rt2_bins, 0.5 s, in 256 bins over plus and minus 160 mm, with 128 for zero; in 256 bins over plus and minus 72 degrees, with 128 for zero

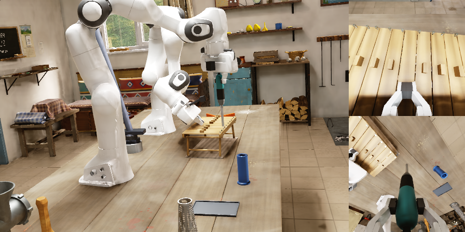R 485 -180 353, 0 -1 -100, 71 -71 1, 31. L 354 18 131, 73 -1 -69, -1 -100 1, 0. Camera 720 -1784 579, -26 94 -22, 97 24 -9

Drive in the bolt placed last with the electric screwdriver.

0 112 164 108 128 128 128 255 128 128 128 128 128 128 253
